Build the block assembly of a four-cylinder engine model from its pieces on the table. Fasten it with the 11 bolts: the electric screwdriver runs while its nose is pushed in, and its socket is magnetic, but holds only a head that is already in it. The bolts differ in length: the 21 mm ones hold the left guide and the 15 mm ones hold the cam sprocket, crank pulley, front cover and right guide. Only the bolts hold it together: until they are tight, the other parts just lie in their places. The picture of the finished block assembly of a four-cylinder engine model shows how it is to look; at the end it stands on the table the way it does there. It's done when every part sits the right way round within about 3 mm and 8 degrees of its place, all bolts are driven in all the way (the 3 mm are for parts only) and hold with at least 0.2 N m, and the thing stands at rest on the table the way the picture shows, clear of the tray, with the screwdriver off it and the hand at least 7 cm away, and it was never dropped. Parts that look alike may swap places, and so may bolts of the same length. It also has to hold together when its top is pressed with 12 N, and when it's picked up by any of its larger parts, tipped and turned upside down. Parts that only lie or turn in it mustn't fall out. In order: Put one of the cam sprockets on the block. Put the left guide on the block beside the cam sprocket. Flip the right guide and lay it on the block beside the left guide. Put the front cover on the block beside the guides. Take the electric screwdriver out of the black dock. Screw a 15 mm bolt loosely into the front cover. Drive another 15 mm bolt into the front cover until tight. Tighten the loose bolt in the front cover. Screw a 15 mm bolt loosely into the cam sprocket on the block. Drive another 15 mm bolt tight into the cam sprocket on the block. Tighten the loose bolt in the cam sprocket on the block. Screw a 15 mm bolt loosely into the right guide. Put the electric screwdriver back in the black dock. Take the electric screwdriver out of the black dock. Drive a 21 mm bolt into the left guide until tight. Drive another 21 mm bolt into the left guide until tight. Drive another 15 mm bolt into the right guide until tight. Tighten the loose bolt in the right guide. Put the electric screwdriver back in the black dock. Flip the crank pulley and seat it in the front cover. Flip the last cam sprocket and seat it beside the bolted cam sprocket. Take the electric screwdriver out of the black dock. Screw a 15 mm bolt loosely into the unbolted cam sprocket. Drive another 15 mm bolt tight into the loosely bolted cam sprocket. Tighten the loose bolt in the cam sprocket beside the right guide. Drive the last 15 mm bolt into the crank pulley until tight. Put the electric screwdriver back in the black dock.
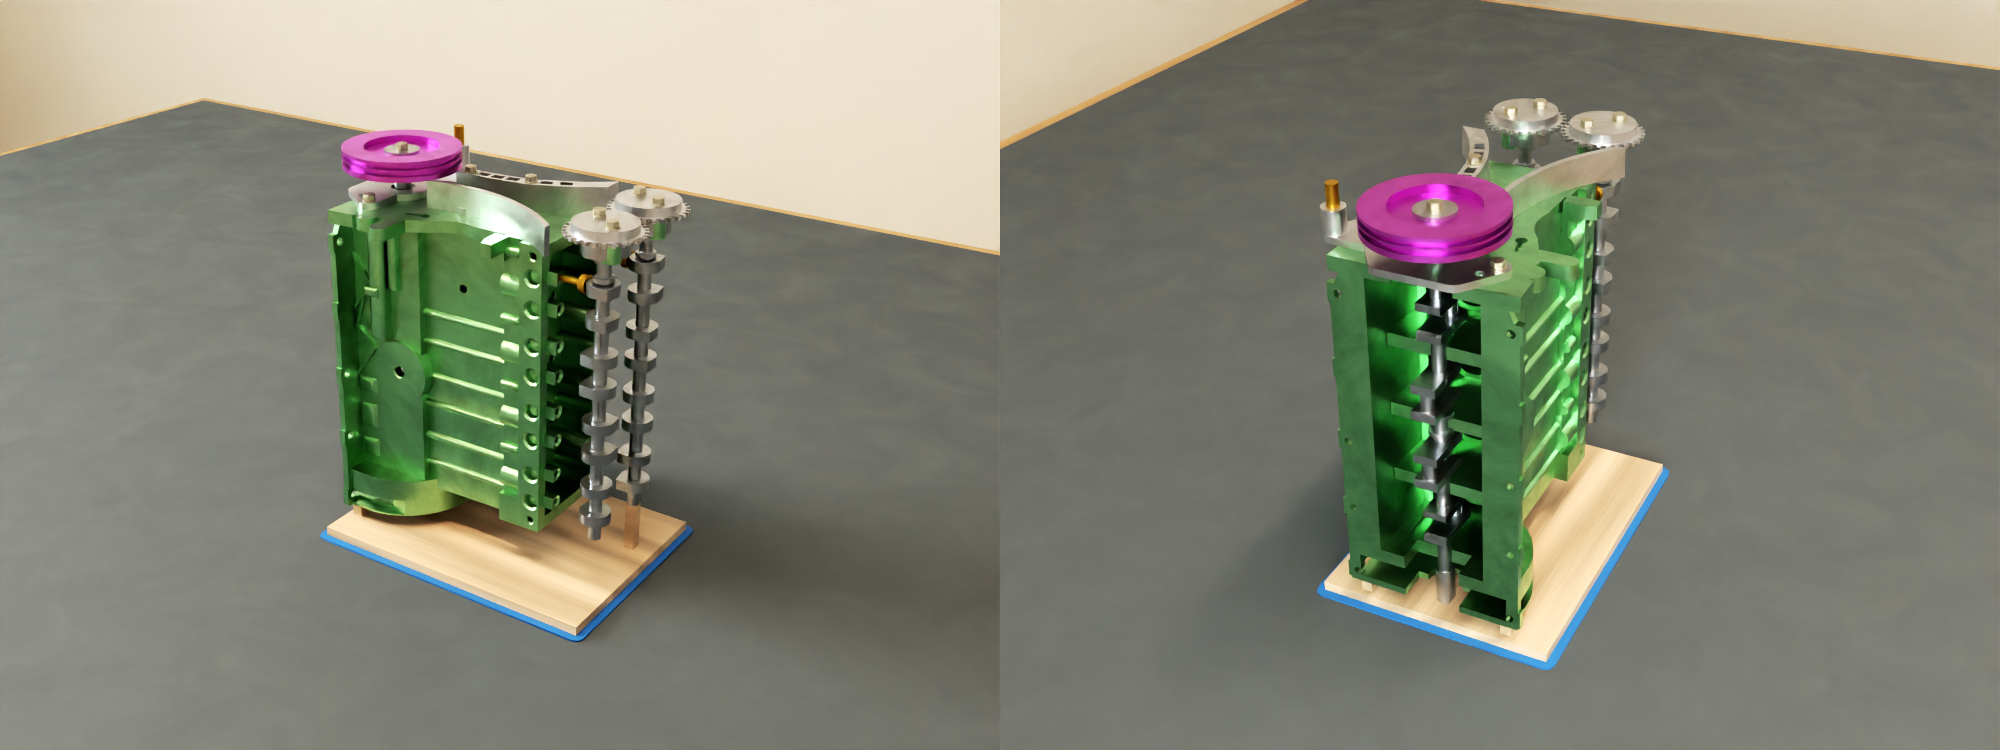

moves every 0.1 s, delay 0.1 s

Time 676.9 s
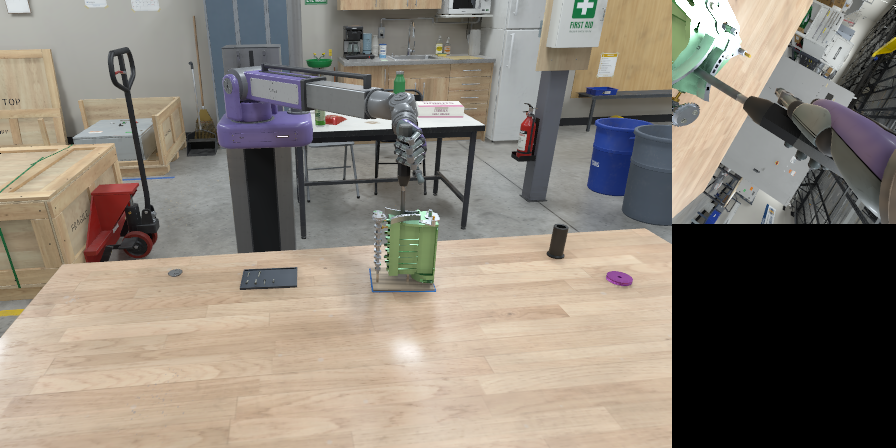C525 R532584510435531431575511435000t565596579i521542587m505533580r489529574l472536571e525561580

R501498502
R500498503
hold
R498499502
R498499501
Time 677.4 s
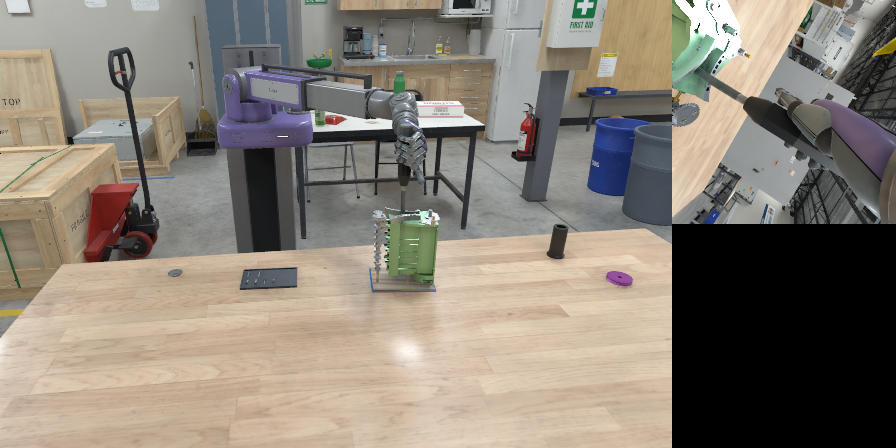C525 R532584510435530430575511435000t565596579i521542587m505533580r489529574l472536571e525562580

hold
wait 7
R499501501
hold
R499502501
hold
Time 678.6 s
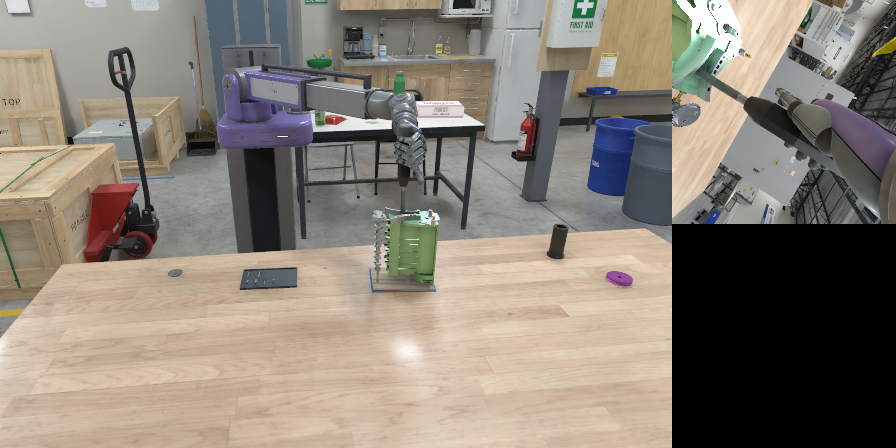C525 R532584510435531430575511435000t565596579i521542587m505533580r489529574l472536570e525562580

R500501501
hold
R500501500
hold
R499501500
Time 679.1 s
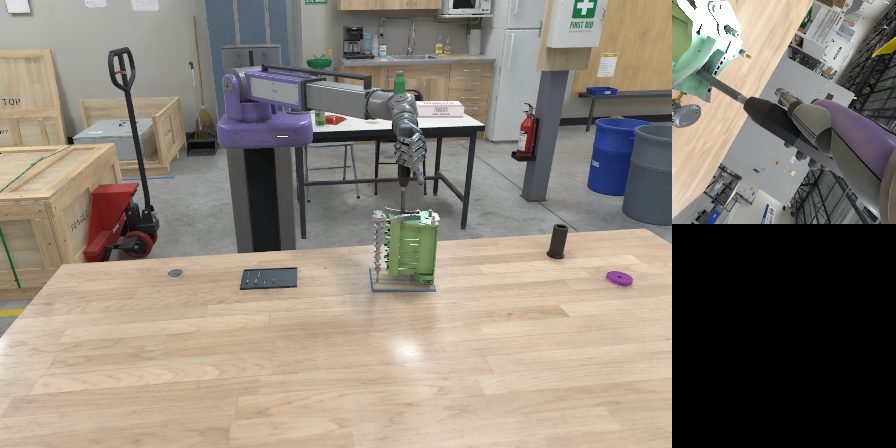C525 R532584510435531430575511435000t565596579i521542587m505533580r489529574l472536570e525562580

R499501501
hold
hold
hold
hold
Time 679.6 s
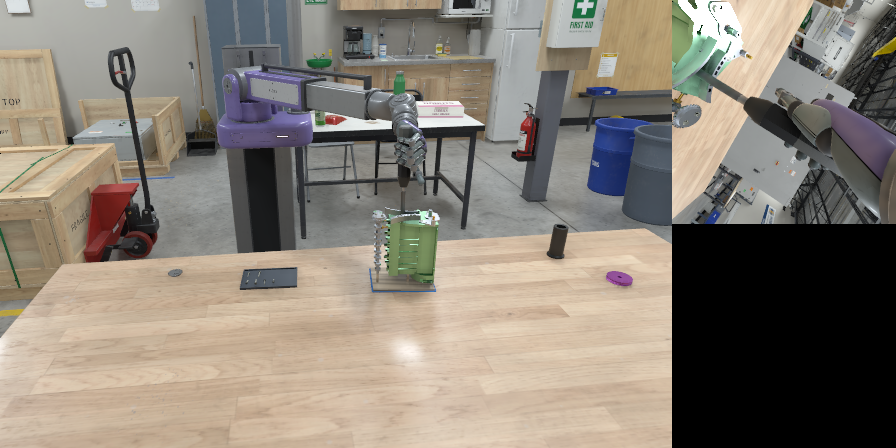C525 R532585510435531430575511435000t565596579i521542587m505533580r489529574l472536570e525562580

hold
hold
hold
hold
hold
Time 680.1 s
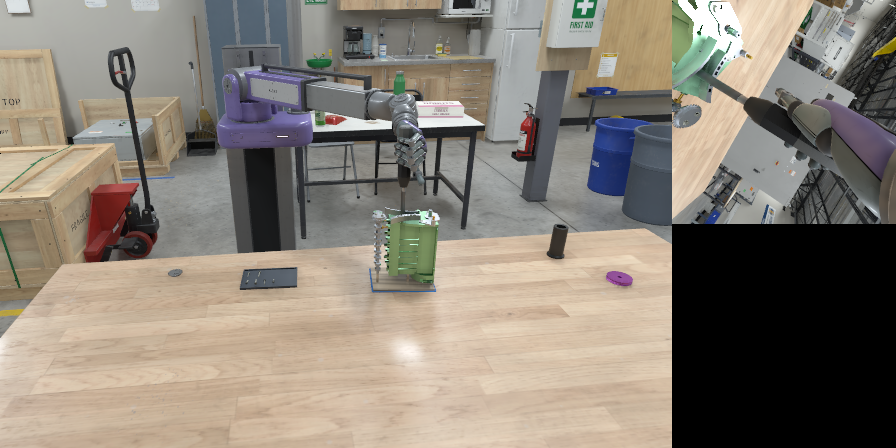C525 R532585510435531430575511435000t565596579i521542587m505533580r489529574l472536570e525562580

hold
hold
R499499500
R499497500
R499495501
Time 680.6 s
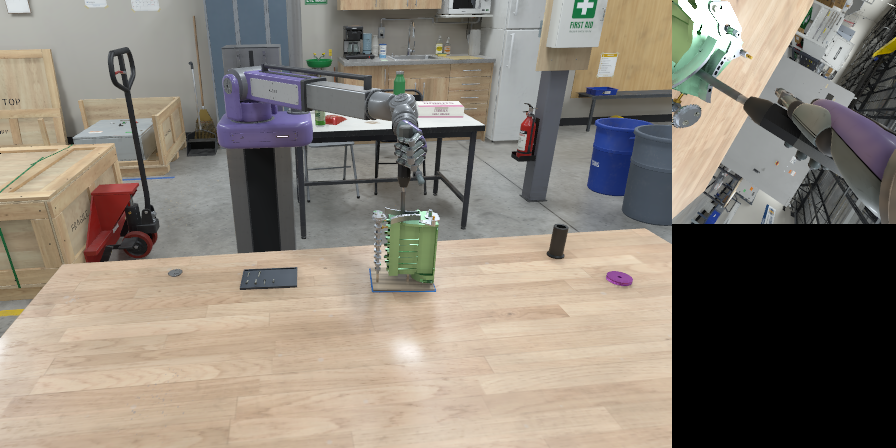C525 R532584510435531430575511435000t565596579i521542587m505533580r489529574l472536570e525562580

R499495501
R499493501
R498491501
R498492501
R499493501
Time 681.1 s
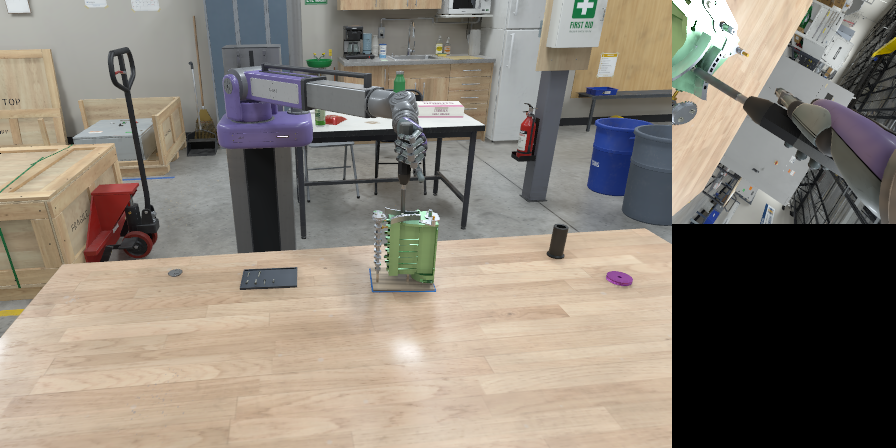C525 R532582510435530430575511435000t565596579i521542587m505533580r489529574l472536570e525560580

R499493501
R499494501
hold
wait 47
R499496501
R499490501
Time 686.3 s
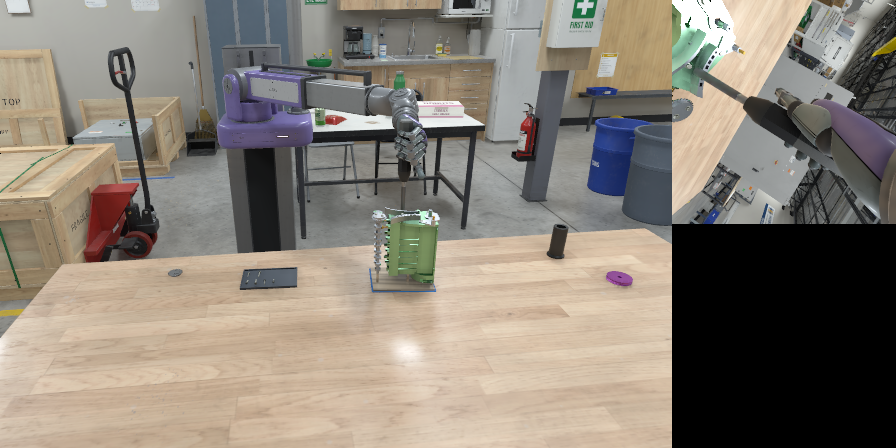C525 R532581510435530430575511435000t565596579i521542587m505533580r489529574l472536570e525559580

R501483504501500499500
R506482514503501495500
R513487526506503492500
R520496535508504491500
R524506539509505492500
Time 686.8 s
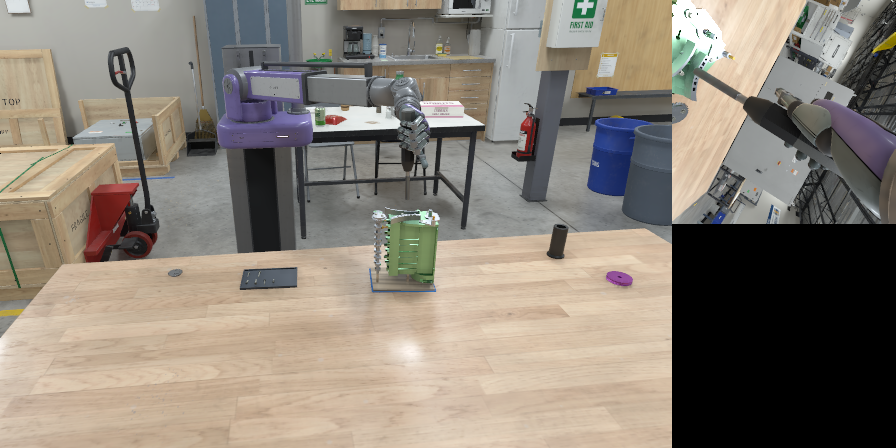C525 R535575516436538433574509434000t565596579i521542587m505533580r489529574l472536570e529551586

R526515540507505496500
R526521540504504501500
R526526540499502505500
R524527538495499507500
R521526534494496507500
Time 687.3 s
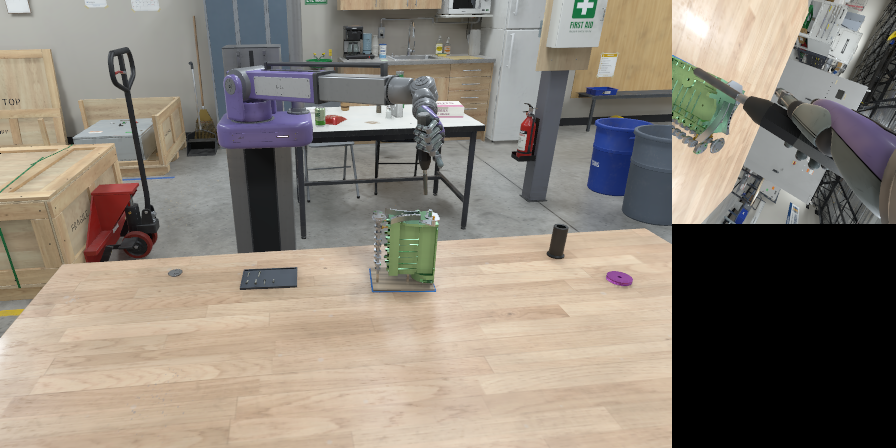C525 R549586536432541439571512430000t565596579i521542587m505533580r489529574l472536570e543560602

R517522529494495506500
R510513518
R503504507499498501500
R499498501
hold
